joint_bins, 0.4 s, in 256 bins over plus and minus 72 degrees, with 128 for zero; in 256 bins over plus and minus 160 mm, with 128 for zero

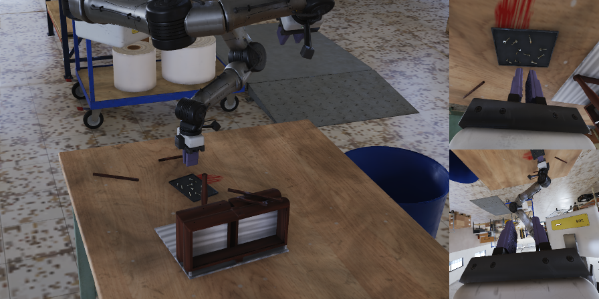R joints 93 19 -83 69 133 -100 -87, 540 -37 630, -55 39 -74, -58 -81 0, 31. L joints 22 29 -96 111 19 -81 -26, 159 71 108, -1 0 -100, 88 -47 -1, 10. Torso joints 584. Base. Camera 1321 -1507 1174, -49 74 -46, 83 56 2

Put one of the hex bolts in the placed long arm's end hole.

128 128 128 128 128 128 128 83 119 126 143 121 125 129 155 27 128 128 128 128
